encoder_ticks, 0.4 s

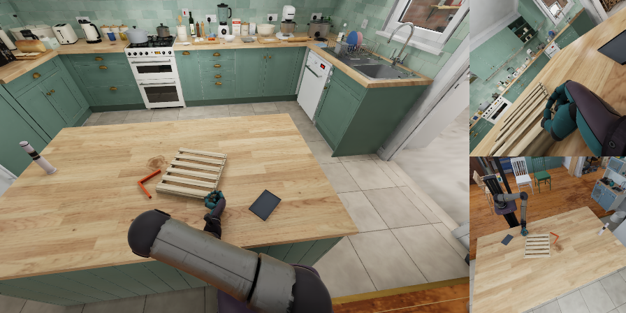R joints -63 81 -21 108 64 -70 101, 533 198 55, 88 46 -12, 47 -88 2, 0, tips 18 37 106, 19 53 108, 7 44 69, -10 41 62, -21 40 56. Torso joints 680. Base. Camera 22 145 808, 70 -9 -71, -13 -99 0
1333,2974,1809,3278,2772,1253,3202,0,18,37,106,19,53,108,7,44,69,-10,41,62,-21,40,56,680,0,0,2048

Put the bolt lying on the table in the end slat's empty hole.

1335,2979,1809,3271,2772,1254,3200,0,18,38,105,19,51,107,7,44,70,-10,41,62,-21,40,56,680,0,0,2048
